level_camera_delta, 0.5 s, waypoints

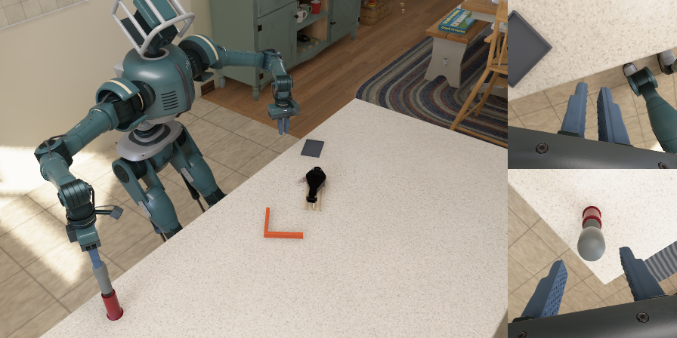R -455 947 886, 0 100 -1, 42 -1 -91, 58. L 76 1067 1636, 0 100 -1, -95 0 -30, 13. Base. Camera 1199, -2 61 79, 100 4 0

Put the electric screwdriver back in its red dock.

R500492500500500500500 L500500500 B500500500
